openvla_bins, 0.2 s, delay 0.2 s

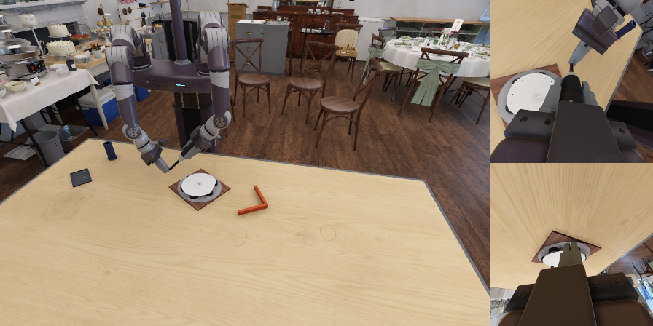R -357 29 1145, 45 72 54, -2 -59 80, 2. L -246 -46 1088, -70 57 43, -26 -77 59, 38. Base. Camera 782, 2 -80 -59

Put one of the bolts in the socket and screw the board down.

128 129 128 128 128 128 45 128 128 128 128 128 128 75 128 128 128
